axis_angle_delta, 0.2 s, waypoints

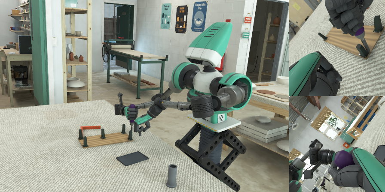R 376 -189 195, -70 70 12, 71 70 9, 0, tips 35 63 103, 20 35 71, 5 36 68, -9 33 63, -22 32 59. L 427 -104 84, 0 1 -100, -86 51 0, 0, tips 21 -44 81, 17 -48 125, 6 -43 74, -10 -40 66, -22 -39 60. Base. Camera 1137 1141 686, -49 -84 -25, -87 49 5

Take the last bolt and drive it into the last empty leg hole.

right position: 0.2 0.0 0.0; rotation: -0.54 -0.84 0.06 0.4; thumb: -0.1 0.2 -0.1; index: 0.2 1.0 -1.7; middle: 0.1 0.9 -1.2; ring: -0.2 1.1 -0.7; little: -0.1 1.0 -1.0
left position: 0.0 0.0 0.0; thumb: 0.0 0.0 0.0; index: 0.0 -0.1 0.0; middle: 0.0 0.0 0.0; ring: 0.0 0.0 0.0
